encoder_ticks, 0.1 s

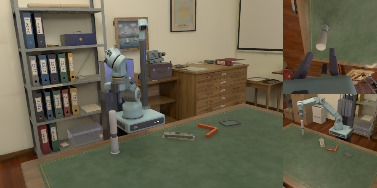R joints 52 39 38 63 -56 102 14, 552 -330 288, 0 -1 -100, 90 43 0, 46. Torso joints 423. Base. Camera 1635 -831 608, -84 49 -24, 51 86 -4
2645,2491,2483,2762,1413,3210,2207,46,423,0,0,2048

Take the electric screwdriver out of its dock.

2670,2505,2486,2766,1418,3204,2139,46,423,0,0,2048
